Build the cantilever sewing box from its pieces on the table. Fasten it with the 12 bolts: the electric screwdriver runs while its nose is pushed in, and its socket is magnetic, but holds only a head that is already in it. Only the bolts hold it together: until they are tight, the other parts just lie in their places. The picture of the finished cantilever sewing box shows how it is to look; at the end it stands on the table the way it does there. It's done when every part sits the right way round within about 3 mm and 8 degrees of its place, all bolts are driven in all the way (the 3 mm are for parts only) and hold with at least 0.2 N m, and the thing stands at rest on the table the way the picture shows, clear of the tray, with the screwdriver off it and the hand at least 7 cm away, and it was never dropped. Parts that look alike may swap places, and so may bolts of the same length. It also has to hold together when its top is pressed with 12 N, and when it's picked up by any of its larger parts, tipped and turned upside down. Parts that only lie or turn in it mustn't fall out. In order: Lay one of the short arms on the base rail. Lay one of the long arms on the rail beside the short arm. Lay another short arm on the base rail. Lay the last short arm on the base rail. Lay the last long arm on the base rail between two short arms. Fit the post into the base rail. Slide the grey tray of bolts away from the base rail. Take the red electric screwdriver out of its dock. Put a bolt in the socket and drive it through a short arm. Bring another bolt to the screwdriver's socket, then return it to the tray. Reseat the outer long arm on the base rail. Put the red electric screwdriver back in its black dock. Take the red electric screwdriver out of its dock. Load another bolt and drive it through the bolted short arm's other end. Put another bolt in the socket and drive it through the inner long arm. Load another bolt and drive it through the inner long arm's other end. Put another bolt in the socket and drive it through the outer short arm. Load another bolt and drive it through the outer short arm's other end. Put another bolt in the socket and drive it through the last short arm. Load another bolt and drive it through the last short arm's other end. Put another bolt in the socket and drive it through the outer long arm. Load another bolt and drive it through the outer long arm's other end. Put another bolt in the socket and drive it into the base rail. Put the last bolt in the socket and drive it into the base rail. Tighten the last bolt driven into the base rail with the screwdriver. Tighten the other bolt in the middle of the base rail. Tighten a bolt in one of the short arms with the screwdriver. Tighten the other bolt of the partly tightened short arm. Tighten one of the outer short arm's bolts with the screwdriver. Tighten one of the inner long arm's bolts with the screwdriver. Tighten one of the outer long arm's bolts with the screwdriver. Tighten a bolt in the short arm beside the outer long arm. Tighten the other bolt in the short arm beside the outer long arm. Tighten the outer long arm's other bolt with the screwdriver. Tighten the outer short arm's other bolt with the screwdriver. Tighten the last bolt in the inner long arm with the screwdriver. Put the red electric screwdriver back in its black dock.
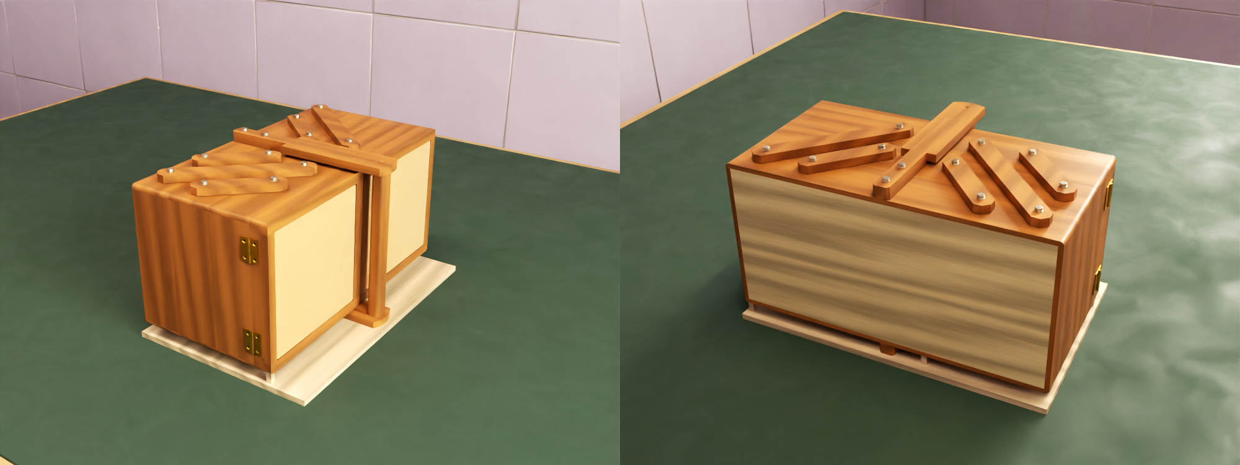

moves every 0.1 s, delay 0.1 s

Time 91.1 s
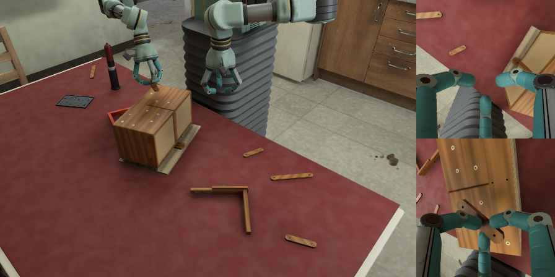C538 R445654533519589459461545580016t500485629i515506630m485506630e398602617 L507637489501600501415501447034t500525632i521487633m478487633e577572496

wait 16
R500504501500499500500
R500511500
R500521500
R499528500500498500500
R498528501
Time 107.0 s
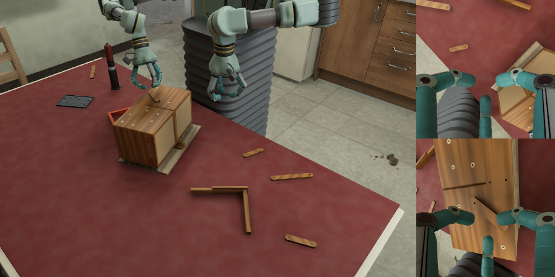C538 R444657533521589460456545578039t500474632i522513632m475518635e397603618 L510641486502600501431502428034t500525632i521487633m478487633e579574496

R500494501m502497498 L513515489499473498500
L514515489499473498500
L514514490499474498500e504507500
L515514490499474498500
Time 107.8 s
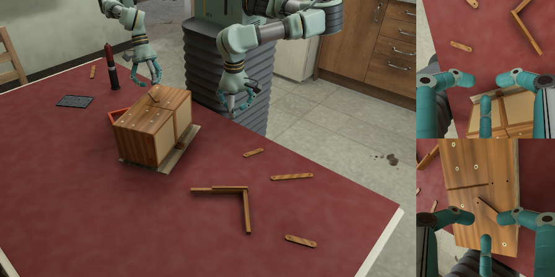C538 R445655533521589460456545578036t500474632i522513632m477513633e397602618 L520651478506600502482503402034t500525632i521487633m478487633e583580496

L516514491498474497500
L517514491497474497500
L517513491497474497500
L518513491497474496500
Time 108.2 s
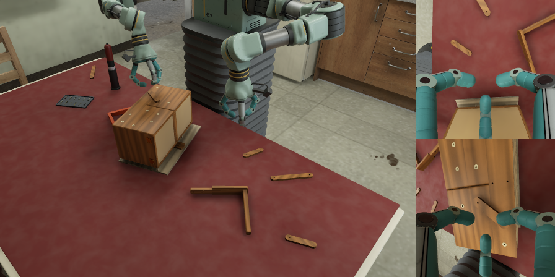C538 R444655533521589460456545578036t500474632i522513632m477513633e397602618 L524655475508600502506501400034t500525632i521487633m478487633e585582496

L517512490497474496500
L517513491497474496500
L517513491497474496500
L517514491497474496500
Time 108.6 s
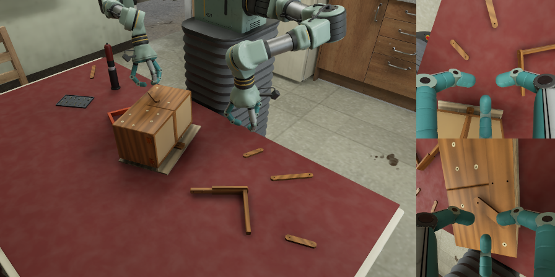C538 R444655533521589460456545578036t500474632i522513632m477513633e397602618 L529659472512599502533498406034t500525632i521487633m478487633e586585496

L518514491497474496500
L518515491496474496500
L518514491496474496500
L519515491495474496500e499505499
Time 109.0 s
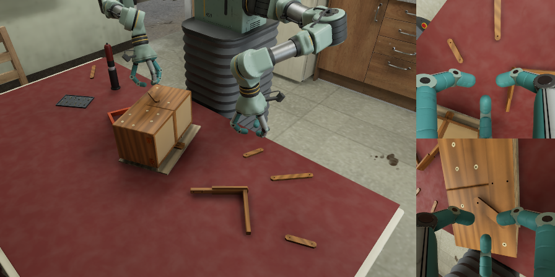C538 R444655533521589460456545578036t500474632i522513632m477513633e397602618 L535665468516599502559492420034t500525632i521487633m478487633e588588496

L519514491495474496500
L520514492495474496500
L520514492495474495500
L520514492495474495500
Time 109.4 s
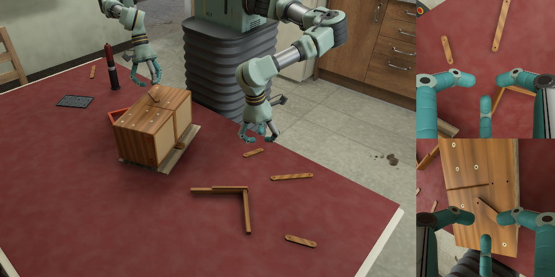C538 R444655533521589460456545578036t500474632i522513632m477513633e397601618 L540669465519598502576487437034t500525632i521487633m478487633e588589496

L521514492495474495500
L521514493494474495500
L522514494494475495500
L521514494493475495500
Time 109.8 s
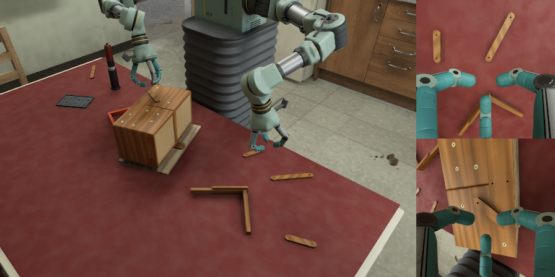C538 R444655533521589460456545578036t500474632i522513632m477513633e397601618 L546673462523597503589480460034t500525632i521487633m478487633e589592496

L522514493493475494500
L522514493493475494500
L522514493493476494500
L520513494493477495500
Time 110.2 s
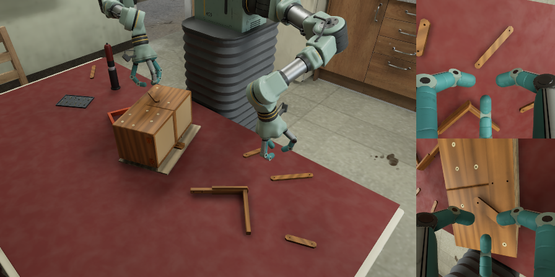C538 R445655533521589460456545578036t500474632i522513632m477513633e397601618 L553678460528596503595472486034t500525632i521487633m478487633e590594497

L517511495494481496500
L513507496496485497500
L508504499
hold
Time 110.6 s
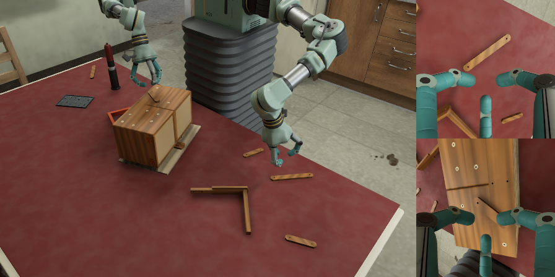C538 R444655533521589460456545578036t500474632i522513632m477513633e397601618 L558682458532595503595468506034t500525632i521487633m478487633e590596497

L501500501499498499500
hold
hold
L500498502
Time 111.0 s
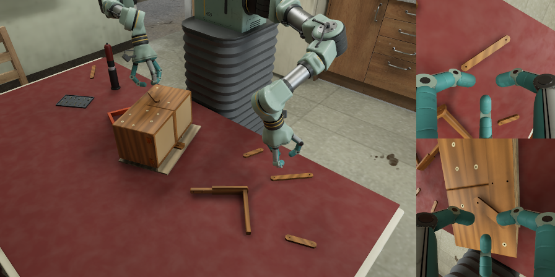C538 R444655533521589460456545578036t500474632i522513632m477513633e397601618 L559682458532595503594467509034t500525632i521487633m478487633e589597497

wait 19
L500504503
L500515505
L500530507
L500546509
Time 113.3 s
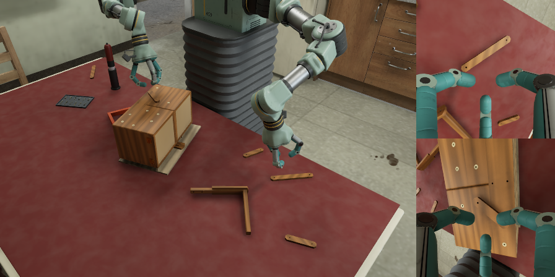C538 R444655533521589460456545578036t500474632i522513632m477513633e397601618 L559684458533594504594467509034t500525632i521487633m478487633e589597497

L500554510
L500554510500501501500
L499546508
L500535506e486518498
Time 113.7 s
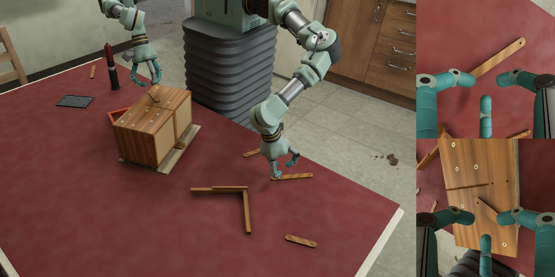C538 R444655533521589460456545578036t500474632i522513632m477513633e397601618 L559700461533594504594467509034t500525632i521487633m478487633e585606496

L499524504t500499500i499501500m501501500
L500515503
L500508502499500500500
hold
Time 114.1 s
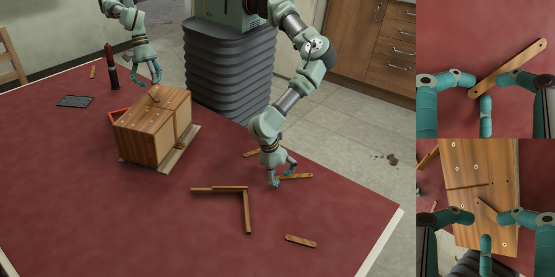C538 R444655533521589460456545578036t500474632i522513632m477513633e397602618 L559708461532595504594468508032t500524632i521488632m479488633e583609496

L501502502
Li500499501m500499501
Li499499500m501499500
Lt500498499i496501499m504500499
Lt500495498i493503497m507502497
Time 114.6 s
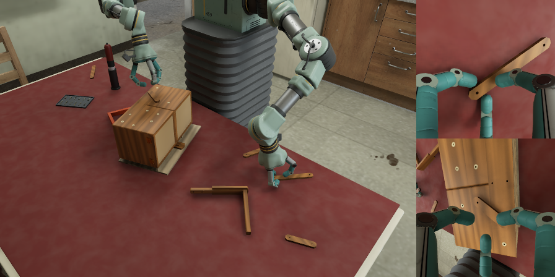C538 R444655533521589460456545578036t500474632i522513632m477513633e398601618 L558709461532595503594468509031t500524632i521490632m479490632e583609496

L502501502t500493497i491504496m509504496
Li493503497m508504497
Lt500496499i494502498
hold
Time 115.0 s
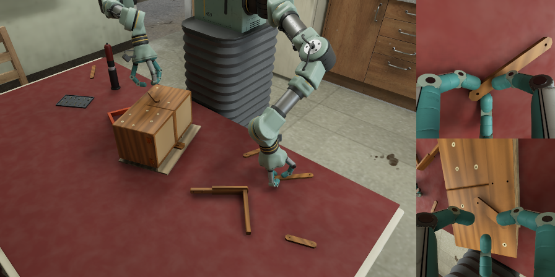C538 R444655533521589460456545578036t500474632i522513632m477513633e398602618 L558709461532595503594468509020t500518630i516493630m484492629e583610496

hold
Lt500501500i495500498m505500498
Lt500500499i494501497m507501497
hold
Lt500499500
L500498501
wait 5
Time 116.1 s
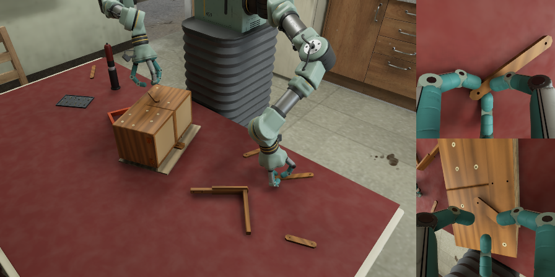C538 R444655533521589460456545578036t500474632i522513632m477513633e397601618 L558709461532595503594468509018t500515629i516493630m484493630e583610496

hold
Lm506501497
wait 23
R499498501 L500497502
R498495501502502498500 L500495502
R496491500505504496500 L500490502
R492485499509508492500 L500481501
R490480497513510489500 L500471501
R488476496515512487500 L500461501
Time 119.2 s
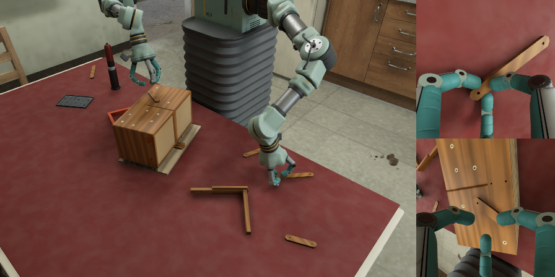C538 R444653533522590463460543581036t500474632i522513632m477513633e398600617 L558707461532595503594468509018t500515629i516493630m484493630e583609496

R489473496516512485500 L499454502500500501500
R490473497516512483500 L496451504501499502500
R492473498515511482500 L490451507503498505500
R492473499514510480500 L478454512506497509500
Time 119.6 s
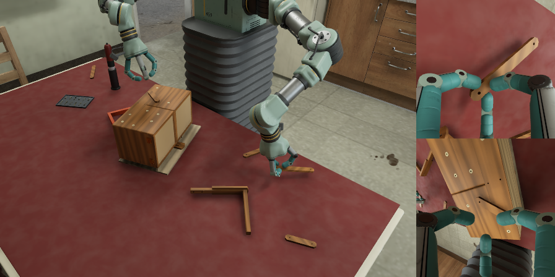C538 R440647531532591474476534591036t500474632i522513632m477513633e399596614 L558696461531595503595469509018t500515629i516493630m484493630e588603496

R492474499513510479500 L466458517510496513500
R492475498512509478500 L456461522512494516500
R492475497511509477500 L451463524514493518500
R493476496510508477500 L449464525515492519500
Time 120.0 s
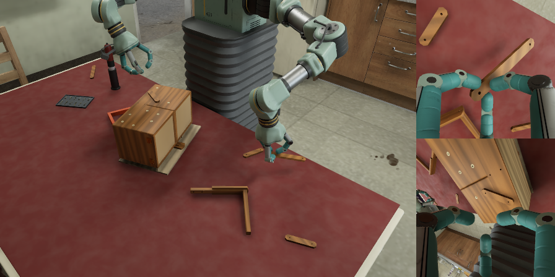C538 R438639531548586482493524597036t500474632i522513632m477513633e401595611 L550683466521597511597478510018t500515629i516493630m484493630e591598497

R493477496509508476500 L448464525516492520500
R494477496508507476500 L447464526516492520500
R493477497506507475500i499499500m501499500 L446464526516491520500e490497496
R493477496505507475500t500503499i496497498m504497498 L447464526516491520500
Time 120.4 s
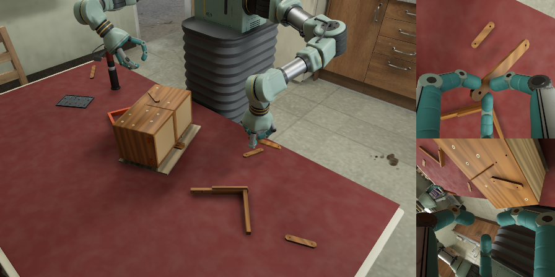C538 R436632529566573486506514599036t500474632i522513632m477513633e402596608 L534673473500596528599495516018t500515629i516493630m484493630e590597497

R492477496503507474500t500505498i493495496m508495496 L448464525516490519500
R492478496502506474500t500500501i501500500m500500501 L449464523516490519500
R492478497501506474500i503502502m497502502 L449465522517490518500
R491479497500506474500 L450465521517490518500
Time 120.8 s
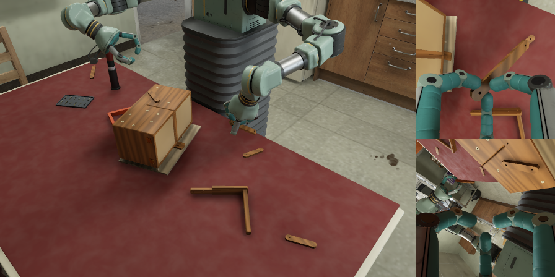C538 R435625527582554483515508599026t500477631i518510630m482510630e404599606 L518662481479588542596511526018t500515629i516493630m484493630e588596496

R490479497499506474500t500499500 L450465521518489517500
R488481498498507474500 L451465521518489517500
R487481498497507474500 L451465520518488516500
R487482498496507475500 L452465519519488516500
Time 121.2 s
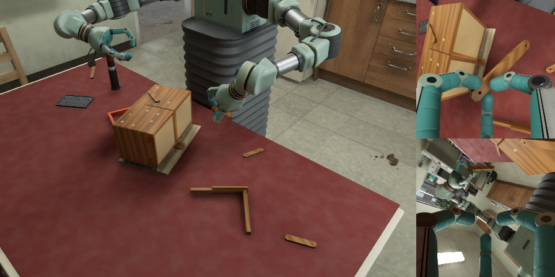C538 R432618526592531477523503597034t500475633i522512633m478513633e406603604 L502652488459574553590521539018t500515629i516493630m484493630e585598495

R489482498496506477500 L452464519519488515500
R492485499496505482500 L453465518520489515500
R495489500497503487500 L454465517520488514500
L455465517520488513500
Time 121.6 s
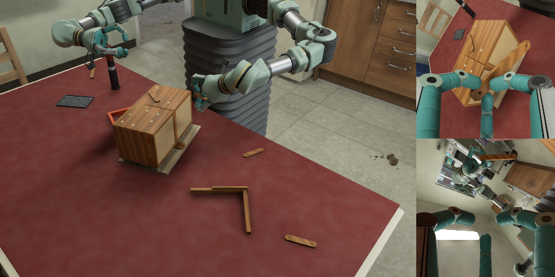C538 R428613524595507470530501596035t500475633i522512633m478513633e407608603 L487642493442556560580525554018t500515629i516493630m484493630e582602494

L457466516520488512500
R501497503 L458466514521488512500
L458466513521489511500
L459466511522489511500
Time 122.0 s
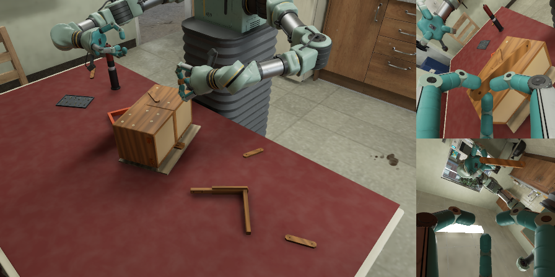C538 R427611523595500469531500595035t500475633i522512633m478513633e408609602 L474631498430535562570521568018t500515629i516493630m484493630e578605494

L460466510522489510500
L463468509522489509500
L467471507520490507500
L474477506516492505500e485507499
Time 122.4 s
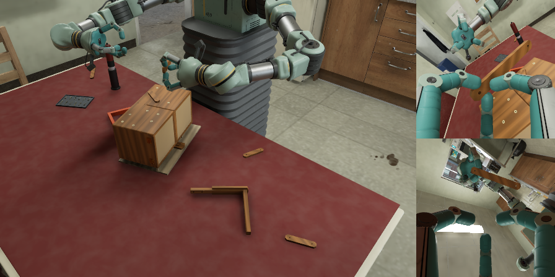C538 R427611523595500469531500595035t500475633i522512633m478513633e408609602 L461621500420513559560511579018t500515629i516493630m484493630e573610494

L482484504511495504500
hold
hold
R502499504
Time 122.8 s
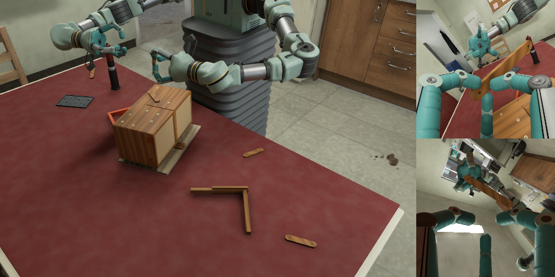C538 R427611523595500469531500595035t500475633i522512633m478513633e408608602 L454615502416501554554502584018t500515629i516493630m484493630e570612494

hold
hold
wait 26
R504499504
R512500504
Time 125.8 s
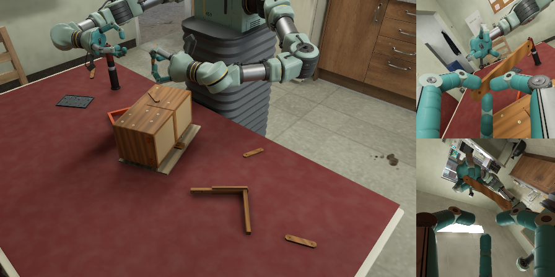C538 R427611523595500469531500595035t500475633i522512633m478513633e408608602 L454615501416501554554501584018t500515629i516493630m484493630e570612494

R522502505500500501500
R538505506499499502500
R550507507498499502500
R556507506497499502500
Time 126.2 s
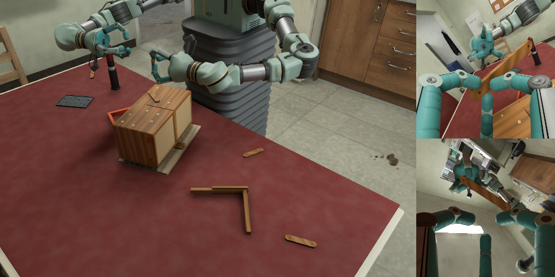C538 R431612524595501469531501595035t500475633i522512633m478513633e406612606 L454615501416501554554501584018t500515629i516493630m484493630e570612494

R555507504
R545504503
R534502503
R524500503
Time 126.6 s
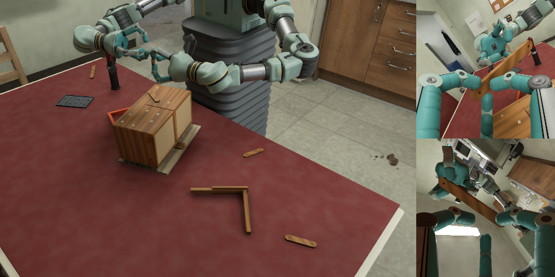C538 R447615524595502470530503595035t500475633i522512633m478513633e405620611 L454615501416501554554501584018t500515629i516493630m484493630e570612494

R516499503
R510499503
hold
hold
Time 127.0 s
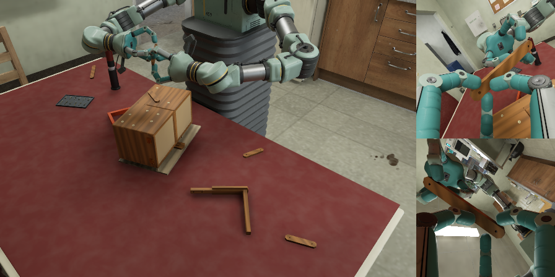C538 R454615524595502470530504595035t500475633i522512633m478513633e406623612 L454615501416501554554501584018t500515629i516493630m484493630e570612494

Rt500501500i499500500m501500500
R501498502t500504499i496498498m504498498
Rt500506498i493496497m507496497
R502498502t500507497i492495495m509495495
